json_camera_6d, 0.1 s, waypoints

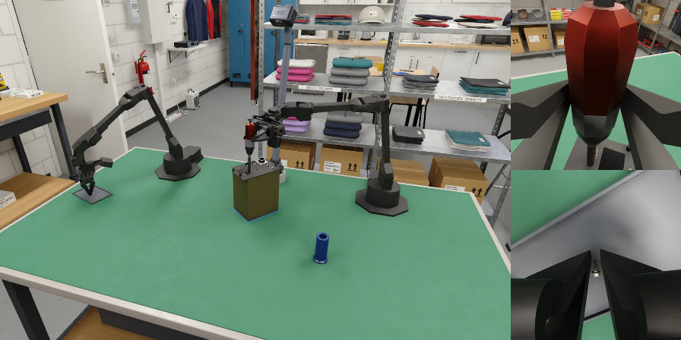R -701 95 1424, 0 88 47, -51 -40 76, 7. L -19 -107 1150, -63 58 -52, -76 -31 57, 33. Camera 1507, 0 -89 -45
{"right": {"position": [-0.701, 0.095, 1.424], "rotation": [-0.859, 0.242, -0.451, -0.512, -0.399, 0.761], "gripper": 0.007}, "left": {"position": [-0.019, -0.107, 1.150], "rotation": [-0.168, -0.753, -0.636, -0.757, -0.315, 0.573], "gripper": 0.033}}

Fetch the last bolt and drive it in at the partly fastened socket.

{"right": {"position": [-0.702, 0.094, 1.423], "rotation": [-0.858, 0.250, -0.448, -0.513, -0.399, 0.760], "gripper": 0.000}, "left": {"position": [-0.019, -0.107, 1.150], "rotation": [-0.167, -0.753, -0.637, -0.757, -0.316, 0.572], "gripper": 0.023}}
